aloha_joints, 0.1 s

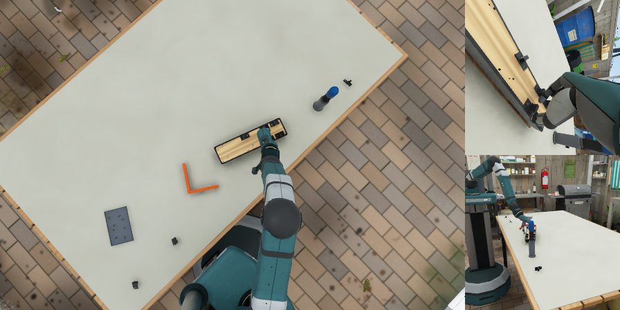R joints -39 58 103 -25 -38, 529 371 68, 40 -15 -90, 37 93 1, 17, tips 15 23 124, 16 66 125, 6 44 66. Torso joints 710. Base. Camera 258 330 1386, 8 7 -99, 71 -70 1
[-0.684, 1.006, 1.795, -0.431, -0.659, 0.18, 0.015, 0.023, 0.124, 0.016, 0.066, 0.125, 0.006, 0.044, 0.066, 0.710, 0.000, 0.000, 0.000]

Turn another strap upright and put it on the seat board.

[-0.689, 0.971, 1.815, -0.416, -0.662, 0.19, 0.015, 0.023, 0.124, 0.015, 0.069, 0.125, 0.006, 0.044, 0.072, 0.710, 0.000, 0.000, 0.000]
